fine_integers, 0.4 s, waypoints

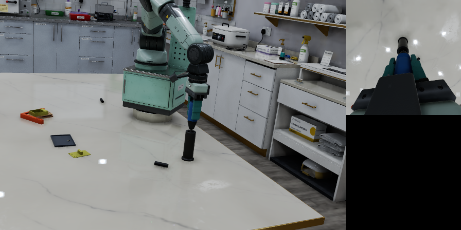R 405 327 178, 0 0 -100, 78 62 0, 37. Camera 1778 732 598, -90 -32 -29, -36 93 10
40536,32736,17826,-13594,-28297,22,3748

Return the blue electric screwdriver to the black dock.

40545,32668,17106,-13590,-28307,9,31
